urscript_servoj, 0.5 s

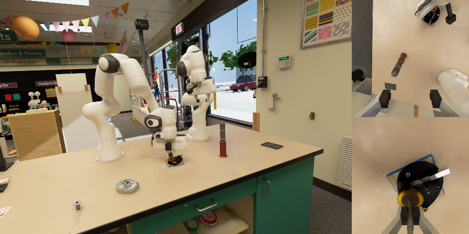R joints 30 20 13 143 -13 18 -91, 387 -34 817, -1 0 -100, 57 82 -1, 7. L joints 22 -31 7 145 -2 64 -45, 406 186 1119, 7 7 -100, -95 -29 -8, 62. Camera 1318 -375 1227, -91 38 -18, 40 91 -7
servoj([0.5254, 0.3406, 0.2203, 2.5014, -0.2184, 0.3176, -1.5937]) # right
rq_move(232) # right
servoj([0.3779, -0.5350, 0.1140, 2.5333, -0.0406, 1.1137, -0.7828]) # left
rq_move(56) # left

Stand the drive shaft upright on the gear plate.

servoj([0.5310, 0.3504, 0.2156, 2.4993, -0.2244, 0.3084, -1.5872]) # right
rq_move(254) # right
